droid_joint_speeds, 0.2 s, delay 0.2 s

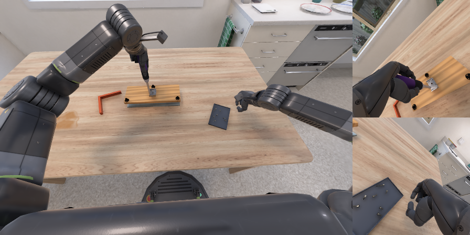R joints 60 75 -71 117 43 -59 60, 464 -350 56, 0 0 -100, 99 -12 0, 1, tips 17 35 106, 18 59 108, 6 43 74, -10 41 66, -22 39 60. L joints 84 25 -64 89 50 -95 51, 586 111 209, -8 8 -99, -100 -1 8, 21, tips 20 -28 124, 24 -65 125, 5 -63 124, -10 -43 56, -22 -42 51. Torso joints 241. Base. Head -3 53. Camera 107 -6 555, 53 -3 -85, -6 -100 0

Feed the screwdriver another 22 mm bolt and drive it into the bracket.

[0.00, 0.00, 0.00, 0.00, 0.00, 0.00, 0.00, 0.99, 0.000, 0.000, 0.000, 0.000, 0.000, 0.000, 0.000, 0.000, 0.000, 0.000, 0.000, 0.000, 0.000, 0.000, 0.000, -0.01, 0.00, 0.00, 0.01, -0.01, 0.01, 0.01, 0.93, 0.000, 0.000, 0.000, 0.000, 0.000, 0.000, 0.000, 0.000, 0.000, 0.000, 0.000, 0.000, 0.000, 0.000, 0.000, 0.000, 0.000, 0.000, 0.00, 0.00, 0.00]
